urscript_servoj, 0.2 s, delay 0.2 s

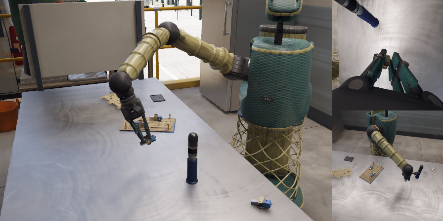R joints 127 31 26 62 -19 -79 -34, 899 -369 160, -11 36 -93, 55 -76 -36, 17. Torso joints 454. Base. Camera 1883 200 750, -83 -40 -39, -43 90 -1
servoj([2.2085, 0.5359, 0.4516, 1.0887, -0.3257, -1.3720, -0.5937])
rq_move(216)
set_torso([0.454])
set_base([0.000, 0.000, 0.0000])

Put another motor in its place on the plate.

servoj([2.3293, 0.5559, 0.3121, 1.2429, -0.4478, -1.4573, -0.4925])
rq_move(255)
set_base([0.000, 0.000, -0.0002])
